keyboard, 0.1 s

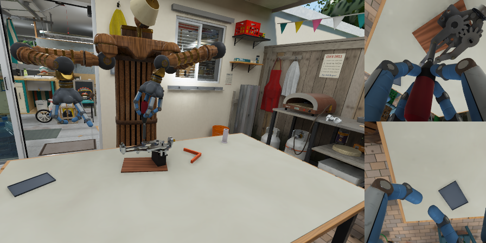R -556 301 888, 0 100 0, -41 0 -91, 22, tips 0 -20 163, 146 0 158, 0 21 163, -146 0 157. L -188 242 950, -28 95 -14, 88 31 37, 33, tips 0 27 177, 25 1 177, 0 -25 176, -25 1 177. Base. Camera 540, 2 27 96, 100 -7 0

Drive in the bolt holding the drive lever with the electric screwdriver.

L> f2 x15
